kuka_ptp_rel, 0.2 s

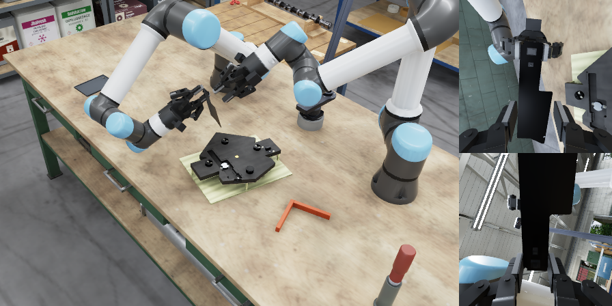R joints 6 52 78 -4 63 66, 443 -134 245, -68 39 62, -54 30 -79, 28. L joints 46 3 122 173 105 -74, 416 -50 286, 69 -34 -64, -60 24 -77, 44. Camera 1241 849 1063, -53 -55 -64, -74 67 4

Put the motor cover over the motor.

R: PTP_REL {A1 0.61, A2 0.69, A3 -0.97, A4 -1.06, A5 0.06, A6 -1.11}
R: GRIP(0.0)
L: PTP_REL {A1 0.91, A2 1.53, A3 -1.62, A4 0.24, A5 -1.01, A6 -3.40}
L: GRIP(39.0)
